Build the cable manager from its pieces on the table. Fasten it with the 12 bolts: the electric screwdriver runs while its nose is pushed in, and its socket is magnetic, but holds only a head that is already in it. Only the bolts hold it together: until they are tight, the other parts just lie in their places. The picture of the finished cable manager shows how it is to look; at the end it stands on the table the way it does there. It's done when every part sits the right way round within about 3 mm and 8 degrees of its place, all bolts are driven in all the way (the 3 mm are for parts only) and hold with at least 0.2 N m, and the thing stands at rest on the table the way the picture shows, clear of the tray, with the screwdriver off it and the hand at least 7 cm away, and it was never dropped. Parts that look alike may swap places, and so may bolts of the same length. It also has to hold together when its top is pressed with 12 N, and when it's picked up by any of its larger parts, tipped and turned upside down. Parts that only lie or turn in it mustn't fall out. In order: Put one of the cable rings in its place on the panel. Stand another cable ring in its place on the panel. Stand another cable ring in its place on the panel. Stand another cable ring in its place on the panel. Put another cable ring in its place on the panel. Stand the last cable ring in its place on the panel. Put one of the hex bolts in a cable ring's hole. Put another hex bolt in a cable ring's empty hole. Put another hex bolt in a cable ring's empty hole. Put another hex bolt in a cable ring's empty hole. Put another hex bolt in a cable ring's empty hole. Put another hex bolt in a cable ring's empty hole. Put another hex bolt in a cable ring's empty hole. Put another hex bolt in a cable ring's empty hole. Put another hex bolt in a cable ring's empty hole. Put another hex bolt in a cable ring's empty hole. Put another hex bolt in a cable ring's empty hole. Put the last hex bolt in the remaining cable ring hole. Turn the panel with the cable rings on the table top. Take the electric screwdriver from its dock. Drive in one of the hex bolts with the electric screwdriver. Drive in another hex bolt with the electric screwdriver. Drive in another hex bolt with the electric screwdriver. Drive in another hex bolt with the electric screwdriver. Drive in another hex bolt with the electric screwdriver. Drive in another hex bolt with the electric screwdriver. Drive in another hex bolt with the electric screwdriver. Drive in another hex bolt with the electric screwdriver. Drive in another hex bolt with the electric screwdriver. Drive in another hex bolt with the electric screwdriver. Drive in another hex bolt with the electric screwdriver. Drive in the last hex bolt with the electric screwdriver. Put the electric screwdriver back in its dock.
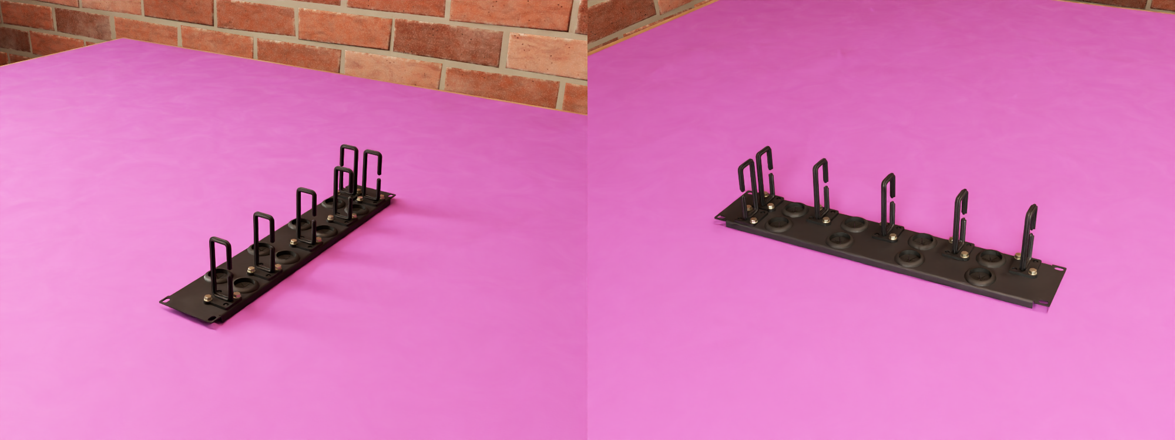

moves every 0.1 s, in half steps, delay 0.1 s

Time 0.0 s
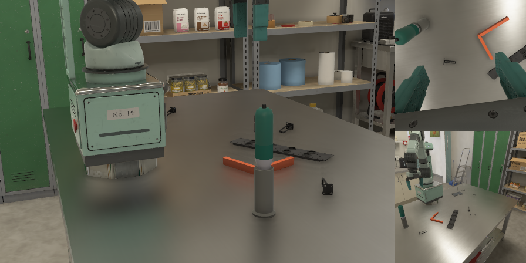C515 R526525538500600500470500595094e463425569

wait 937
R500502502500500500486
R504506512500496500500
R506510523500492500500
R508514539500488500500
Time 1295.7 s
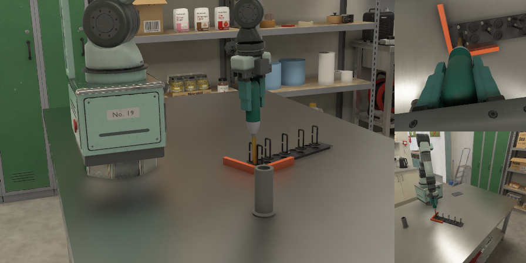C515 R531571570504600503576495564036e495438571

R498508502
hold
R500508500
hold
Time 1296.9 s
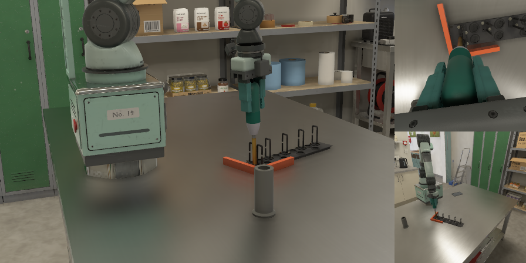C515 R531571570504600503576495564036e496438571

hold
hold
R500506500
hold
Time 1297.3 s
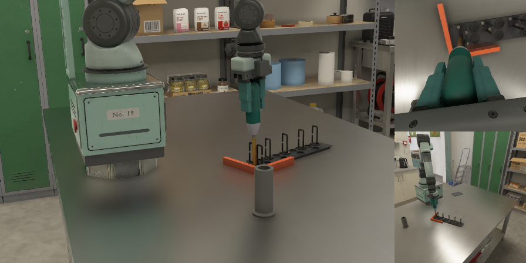C515 R531571570504600503576495564036e496438571

R500508502
R500508502
hold
R500506500
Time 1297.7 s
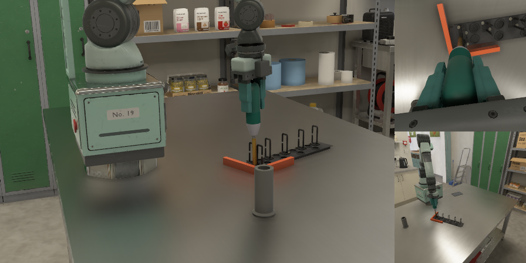C515 R531572570503600503576496565036e496438571

hold
R500508500
R500508500
hold
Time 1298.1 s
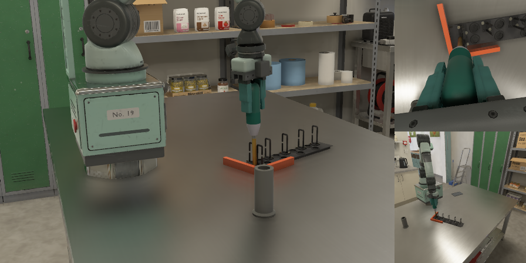C515 R531572570503600503576495565036e496438571

hold
R500508500
hold
hold
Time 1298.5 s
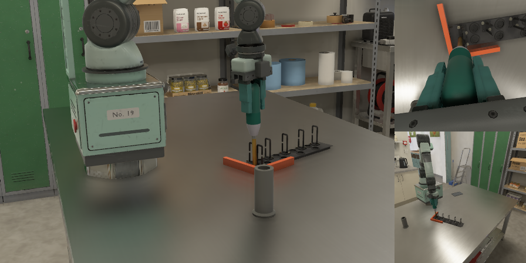C515 R531572570503600503576495564036e496439570

hold
hold
hold
hold
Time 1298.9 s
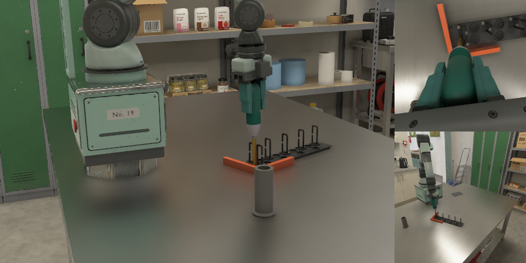C515 R531572570503600503576495565036e496439570

R500508500
hold
R497508496
hold
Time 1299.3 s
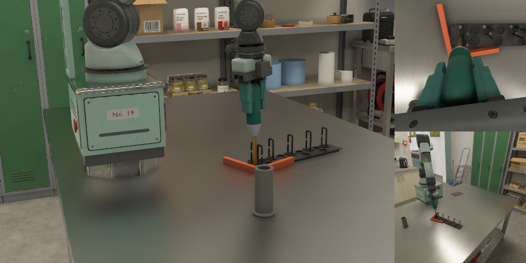C515 R531572570504600504576494565036e496439570

hold
R498508498498500500500
hold
hold
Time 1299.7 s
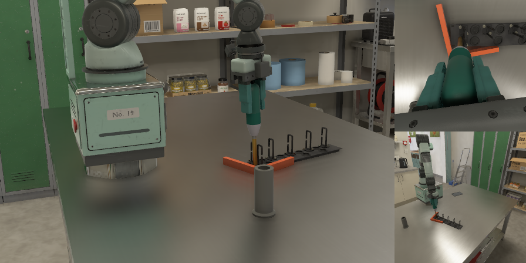C515 R531572570504600505576494565036e496439569

hold
hold
hold
hold
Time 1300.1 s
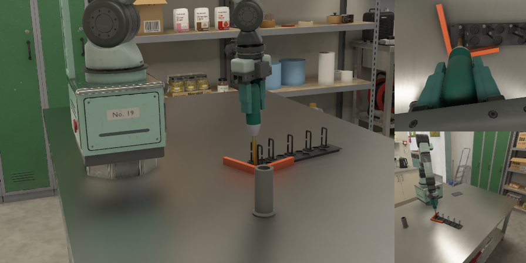C515 R531572570504600505576494565036e496439569

hold
hold
hold
hold
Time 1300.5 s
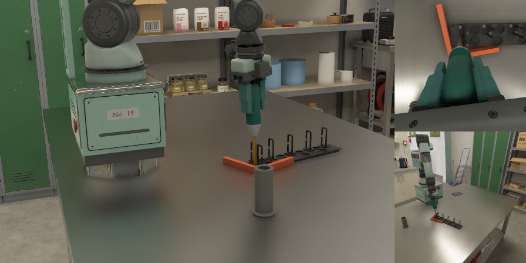C515 R531572570504600505576494565036e496439569

hold
hold
hold
hold
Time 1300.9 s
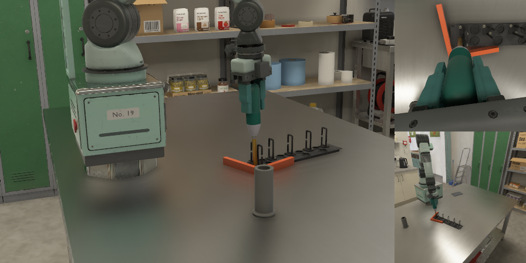C515 R531572570504600505576494565036e496439569

hold
hold
hold
hold
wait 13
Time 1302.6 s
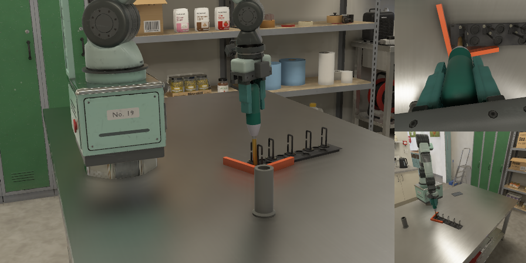C515 R531572570504600505576494565036e496439569

hold
hold
hold
hold
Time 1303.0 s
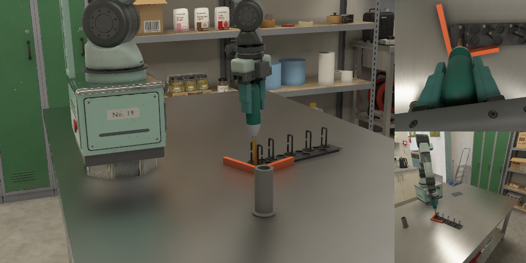C515 R531572570504600505576494565036e496439569

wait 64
R499502494504500501500
R500498486510500500500
R498502474520500499500
R496508462528500498500
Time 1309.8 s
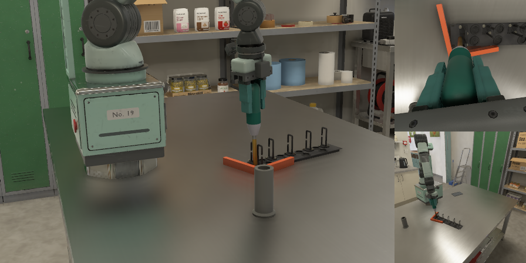C515 R531571568504599510576490564036e494439559

R497514456534500497500
R499514454536500499500e479544374
R500514458534500497500
R499514464528502496500
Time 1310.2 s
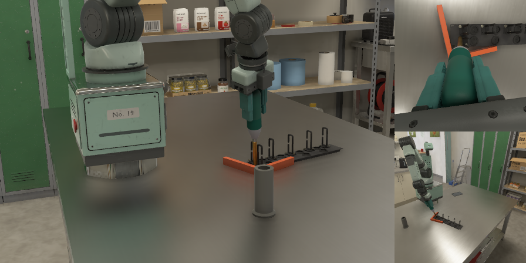C515 R531573559505593537576472559036e489448532

R497502480516502498500
R496488501500500498500
R494476525484500500500
R493470546470500503500
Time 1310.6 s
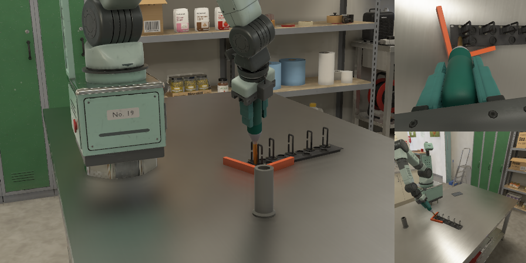C515 R530573557507590544575467557036e487447531

R494470555464500503500
R495474559462500504500
R496484555466502503500e511466626
R496492555468500503500e509480612
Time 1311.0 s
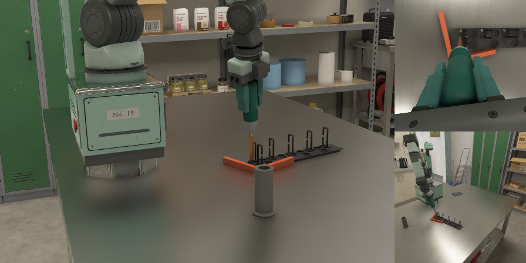C515 R529568568505598518576485563036e490436559

R498498543476500502500
R500500526486500500500
R502500512494500499500
hold
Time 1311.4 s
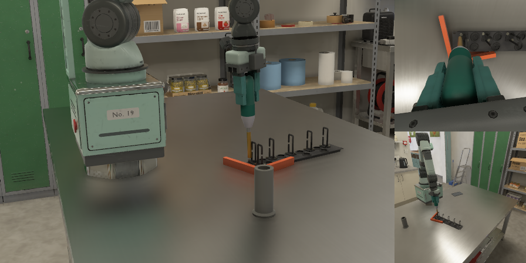C515 R528568576504600503576495564036e491435573

hold
hold
hold
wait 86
R499498504
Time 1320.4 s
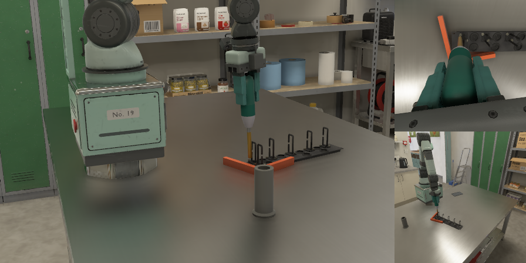C515 R528568576504600503576495565036e491435573

R498498510
R500500510
R499500508
R499502504
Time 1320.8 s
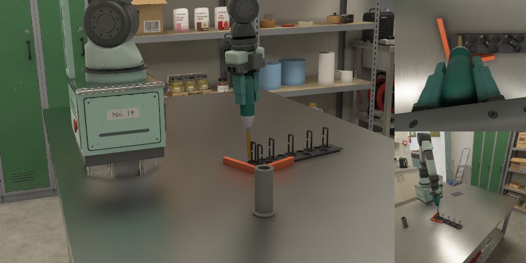C515 R528568578504600503576495565036e492436574

R498502502
R500504500
R500504498
R500504498
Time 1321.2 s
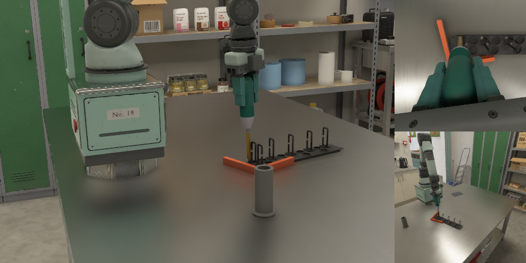C515 R528569578504600503576495565036e492436574

hold
R498504500
R498508500
hold
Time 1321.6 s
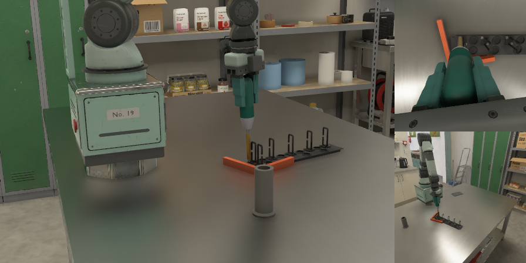C515 R528570578505600503576495565036e493436574

R500508498
R500510500
hold
R501508504
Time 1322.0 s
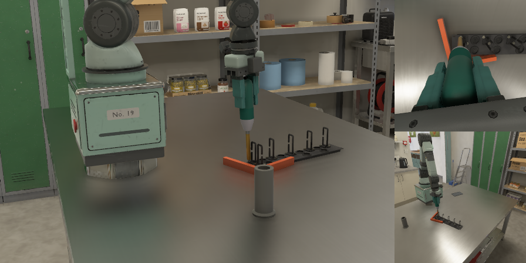C515 R528570578504600502576496565036e494437574

R500510500
hold
R500506500
hold
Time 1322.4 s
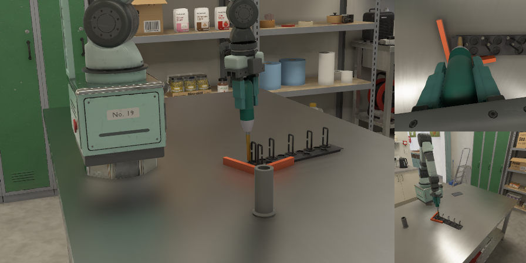C515 R528571578504600503576495565036e494437574

R500508498
hold
hold
hold
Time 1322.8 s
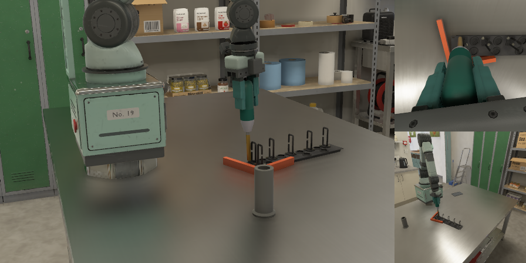C515 R528571578504600503576495565036e494437573

hold
hold
hold
hold
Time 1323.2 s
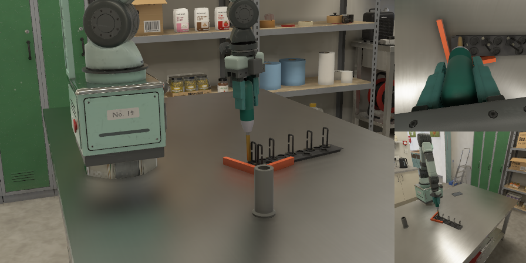C515 R528571578504600503576495565036e494437573

hold
hold
R500506500
hold
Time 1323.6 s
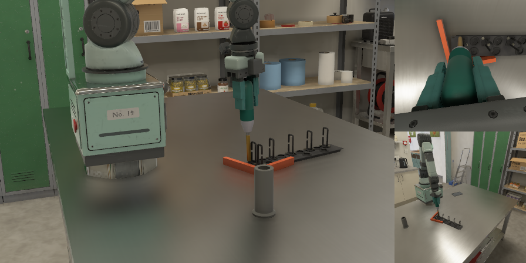C515 R528571578504600503576495565036e494437573

R500508500
hold
R498508500
hold
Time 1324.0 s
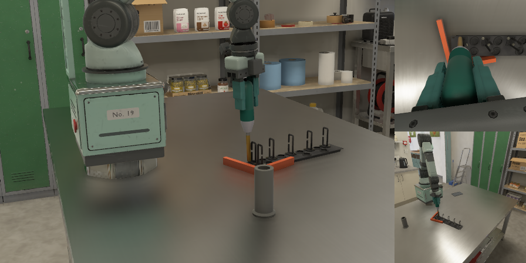C515 R528572578504600503576495565036e495437574

hold
R500508500
hold
R498508500
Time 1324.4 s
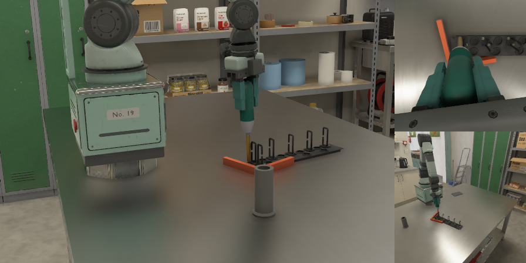C515 R528572578504600503576495565036e495437574

hold
hold
hold
hold
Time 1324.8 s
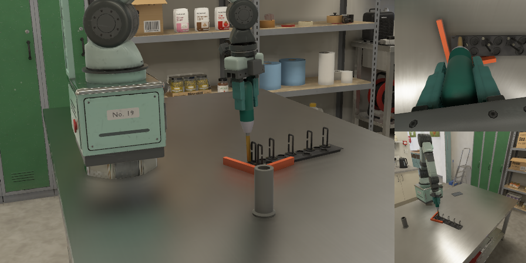C515 R528572578505600503576495565036e495437574

hold
R498508500
R498508500
hold
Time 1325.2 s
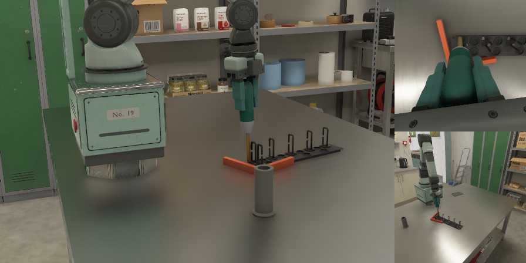C515 R528572578505600503576495565036e495437574

hold
hold
hold
R500508500500500500500
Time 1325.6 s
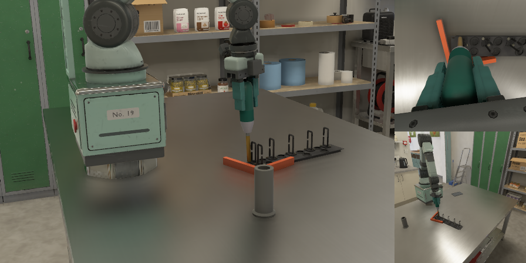C515 R528572578505600503576495565036e495437574

hold
hold
hold
hold
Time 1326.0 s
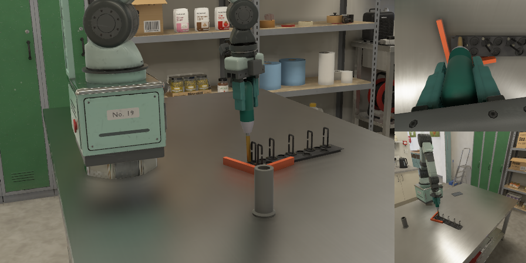C515 R528572578504600503576495565036e495438574

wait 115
R501502496504500501500
R502496490509500503500
R505498479517500506500
R508502471526500508500
